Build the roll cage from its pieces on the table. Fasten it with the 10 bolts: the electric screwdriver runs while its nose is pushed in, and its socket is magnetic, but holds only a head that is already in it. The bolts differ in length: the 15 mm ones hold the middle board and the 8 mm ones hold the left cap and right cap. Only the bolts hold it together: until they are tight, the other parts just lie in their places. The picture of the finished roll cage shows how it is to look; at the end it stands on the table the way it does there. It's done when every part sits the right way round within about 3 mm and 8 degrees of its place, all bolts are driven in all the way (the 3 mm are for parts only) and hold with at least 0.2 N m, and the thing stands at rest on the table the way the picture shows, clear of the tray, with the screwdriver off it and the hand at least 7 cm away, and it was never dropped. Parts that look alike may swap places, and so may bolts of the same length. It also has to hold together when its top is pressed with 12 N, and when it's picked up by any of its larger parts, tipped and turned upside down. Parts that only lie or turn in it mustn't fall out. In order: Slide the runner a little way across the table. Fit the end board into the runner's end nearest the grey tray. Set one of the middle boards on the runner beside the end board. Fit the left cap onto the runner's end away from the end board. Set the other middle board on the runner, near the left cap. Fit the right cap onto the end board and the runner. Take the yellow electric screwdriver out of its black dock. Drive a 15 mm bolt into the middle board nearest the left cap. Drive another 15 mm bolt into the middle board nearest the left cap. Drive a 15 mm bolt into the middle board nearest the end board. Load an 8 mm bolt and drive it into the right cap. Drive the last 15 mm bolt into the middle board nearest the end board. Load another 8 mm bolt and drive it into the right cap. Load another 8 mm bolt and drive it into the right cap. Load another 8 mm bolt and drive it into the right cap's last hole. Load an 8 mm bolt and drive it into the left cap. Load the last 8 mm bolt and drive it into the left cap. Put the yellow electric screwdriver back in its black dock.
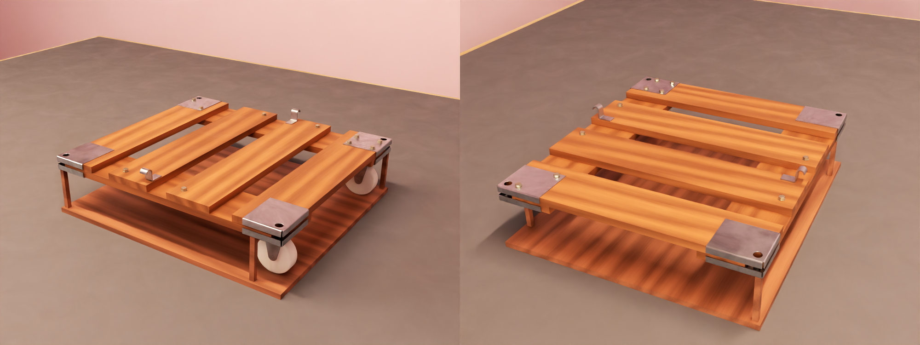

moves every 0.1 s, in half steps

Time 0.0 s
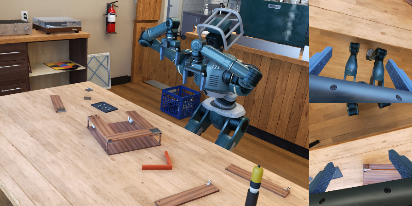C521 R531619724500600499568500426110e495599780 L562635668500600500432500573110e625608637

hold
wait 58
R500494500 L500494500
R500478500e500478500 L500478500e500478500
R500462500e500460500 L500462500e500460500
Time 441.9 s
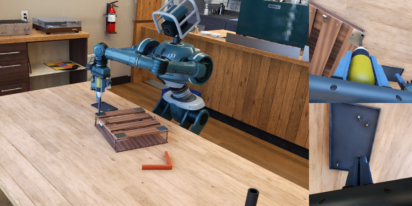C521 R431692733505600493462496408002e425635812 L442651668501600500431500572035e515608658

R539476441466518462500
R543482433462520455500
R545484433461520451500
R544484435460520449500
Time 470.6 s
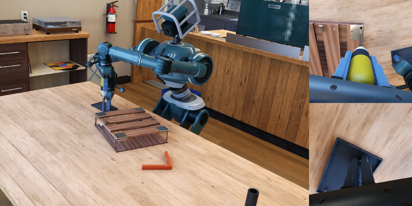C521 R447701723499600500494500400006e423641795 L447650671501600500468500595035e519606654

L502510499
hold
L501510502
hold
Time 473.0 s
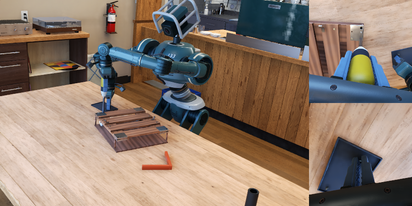C521 R447699723499600500494499400006e422641795 L447651671501600500467500595035e519607654

R502484508
R506486513 L500512500
R509496516
R510508514
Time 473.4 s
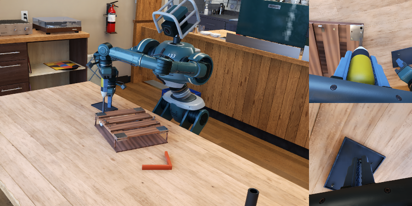C521 R449697726499600499494499400006e422640797 L447651671500600500468500595035e519607653

R507518508
R503520503e499500502
R499516502
R498510501
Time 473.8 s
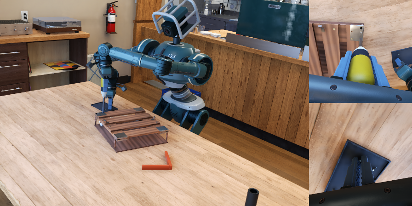C521 R449700727499600500494500400006e422640797 L447651671500600500468500595035e519607654

R498506501
R499504498500500500514
R499502498500500500505
hold
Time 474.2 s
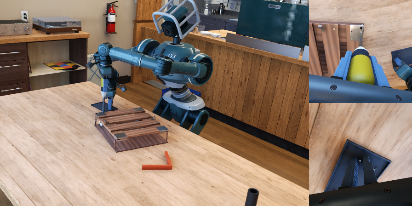C521 R449701727499600500494500400011e423640797 L447651671500600500468500595035e519607654

R500498500
R498494501
R498484499
R497476497500500500503
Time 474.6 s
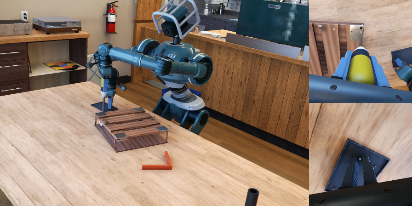C521 R449698727499600499494499400011e422640798 L447651671500600500468500595035e519607654

R494470500
R492468502500500500497
R490474501
R491484498
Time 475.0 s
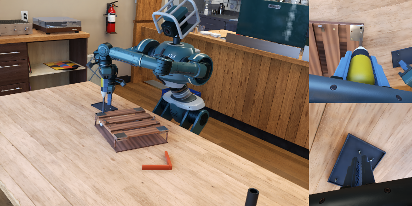C521 R447692727499600499494499400007e422637798 L447651671500600500468500595035e519607654

R494492500
hold
hold
hold
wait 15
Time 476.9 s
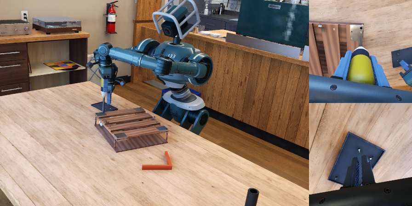C521 R447692727499600499494499400007e422637798 L447651671500600500468500595035e519607654

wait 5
R500504500
R500510500
R500516500500502500500
R498520501500504500500
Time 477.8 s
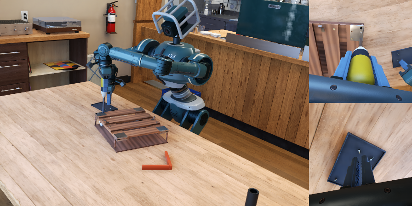C521 R447693727499600499494499400007e422637799 L447651671500600500468500595035e519607654

R498524501
R498524501500504500500
R498518501
R498512501
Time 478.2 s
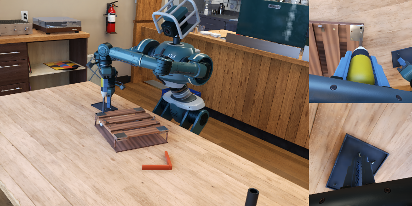C521 R447698728499600499491499400007e422639799 L447651671500600500468500595035e519607654

hold
hold
hold
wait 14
R499502498
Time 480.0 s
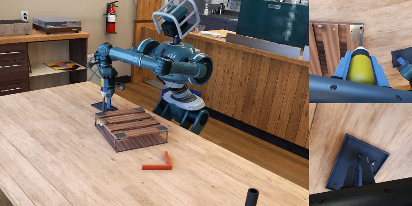C521 R447698728499600499491499400007e422639799 L447651671500600500468500595035e519607654

R499506498
R499510498
R500512500
R498510501
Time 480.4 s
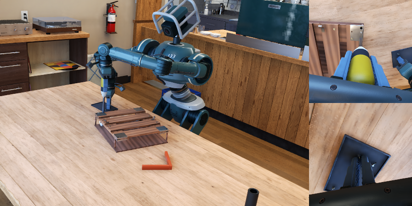C521 R447700727499600499491499400007e423640799 L447651671500600500468500595035e519607654

R498506501
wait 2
R500502500502500499493
hold
R499502498500500500500
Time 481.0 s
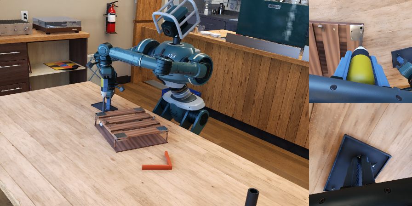C521 R447701728499600500491500400007e423640799 L447651671500600500468500595035e519607654

hold
hold
hold
hold
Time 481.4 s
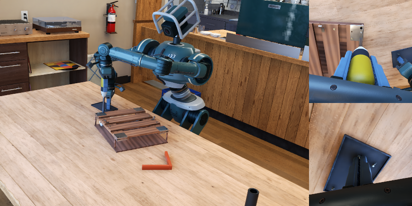C521 R447701727499600500491500400002e423640799 L447651671500600500468500595035e519607654

hold
hold
hold
hold
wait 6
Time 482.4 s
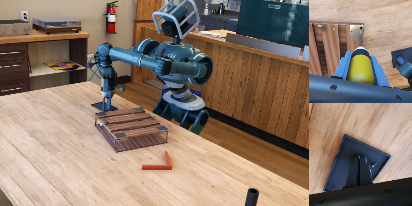C521 R447701727499600500491500400002e423640799 L447651671500600500468500595035e519607654

hold
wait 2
R500494500
R500486500
R499472498499502498500
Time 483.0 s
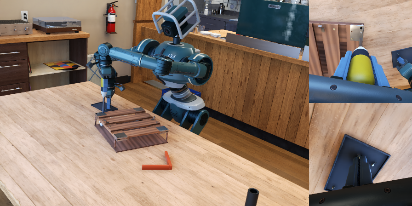C521 R447699727499600500491499400002e423640799 L447651671500600500468500595035e519607654

R499464496497504497500
R502460487488508489500
R508462477481516478500
R512470463474524466500
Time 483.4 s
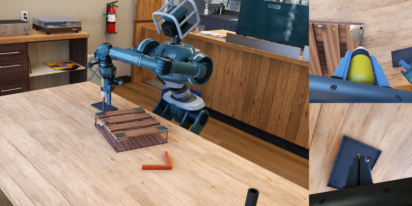C521 R448691725507599492484493401002e422637802 L447651671500600500468500595035e519607654

R516478454466530456500
R517482449463532450500
R517484449465532450500
R517484449467530445500
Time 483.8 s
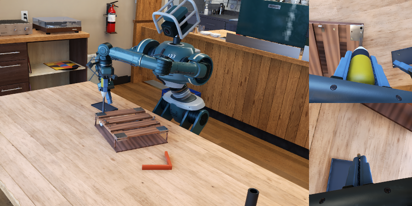C521 R451687715534587464459479411002e425640809 L447651671500600500468500595035e519607654

R516482447468528439500
R514480448469526436500
R512478449473524435500
R510480455476520440500e513540496
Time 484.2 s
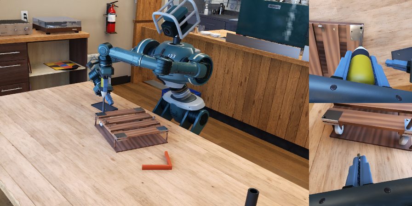C521 R454683704558555439434486426002e428648812 L447651671500600500468500595035e519607654

R506484465481514449500
R505488476485508463500
R505492482491504476500
R504496491496502487500
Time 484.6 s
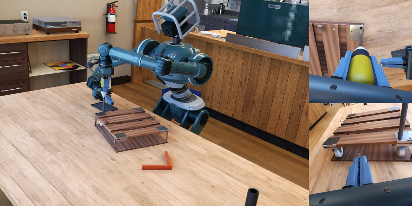C521 R456680698565529430427499432002e430655810 L447651671500600500468500595035e519607654

hold
hold
hold
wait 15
L500508500
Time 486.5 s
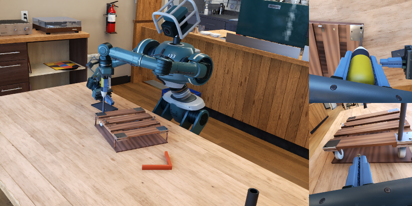C521 R456680698565528430427500432002e431655810 L447651671500600500468500595035e519607654

L500504500
L500494500
L500484500
L501472504
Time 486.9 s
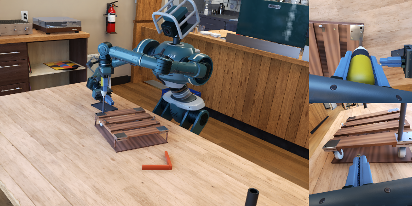C521 R456680698566528430427500432002e431655810 L447650671501600500468500595035e519606654

L505452509
L509452524500500500500
L515462544
L521472567
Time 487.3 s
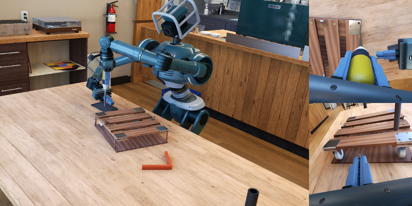C521 R456680698566528430427500432002e431655810 L449641675501600500468500595035e519602655

L528478583
L529488585e499478513
L525496578501500498500
L519506559
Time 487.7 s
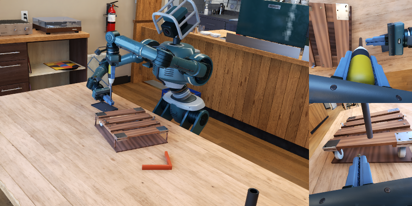C521 R456680698566528430427500432002e431656810 L455639692501600500468500595035e519598658

L514512540
L508514521
L503510510
L501506502
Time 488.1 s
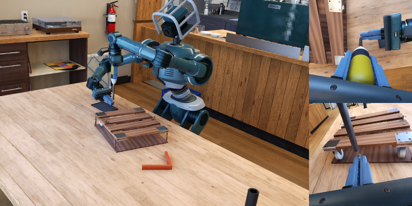C521 R456680698565528430427500432002e431656810 L456641698502600501468500595035e518599658

R500500500
hold
hold
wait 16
L498500501
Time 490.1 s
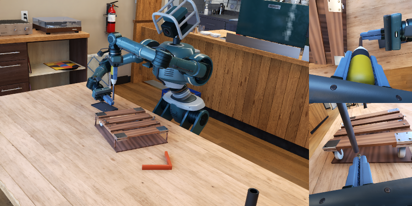C521 R456680698566528430427500432002e431656810 L457642698502600501468500595035e518599658

L498506501
L498510501
L499508498
L499504498
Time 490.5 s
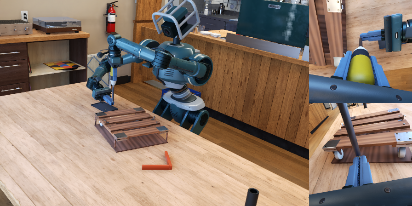C521 R456680698565528430427500432002e431656810 L456643698502600501468500595035e518600658

L500504500
L502504499500492500500
L502502501500476500500
L502500501500464500500
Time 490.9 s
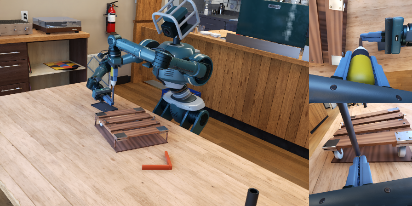C521 R456680698565528430427500432001e431656810 L456644698502600501458500591035e518600658

L499502504500460500500
L499502502500460500500
L499502502500460500500
L498500501500460500500
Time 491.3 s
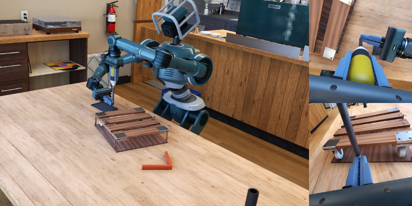C521 R456680698565528430427500432002e431656810 L456644698502600501433500574035e518599658

L500500500500460500500
L500502500500462500500
L500502500500462500500
L500500500500460500500
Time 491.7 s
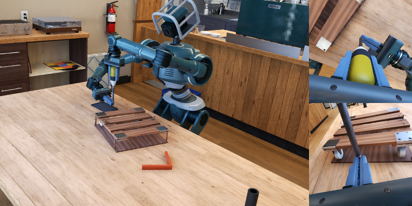C521 R456680698565528430427500432002e431656810 L456644699501600502415500553035e518599658

L500500500500460500500
L500500500500460500500
L500500500500462500500
L500502500500460500500
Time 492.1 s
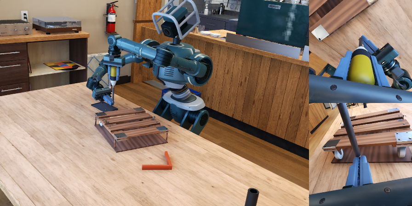C521 R456680698565528430427500432001e431656810 L456644699501600502403500526035e519598658

L500500500500460500500
L500500500500460500500
L500500500500460500500
L500502500500460500500
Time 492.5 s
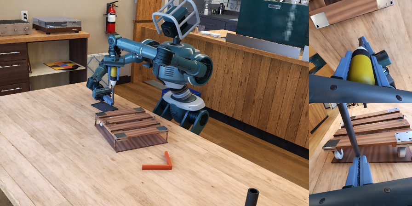C521 R456680698565528430427500432002e431656810 L456644698500600502400500496035e519597658

L500500500500462500500
L500500500500462500500
L500500500500460500500
L500502500498468499500
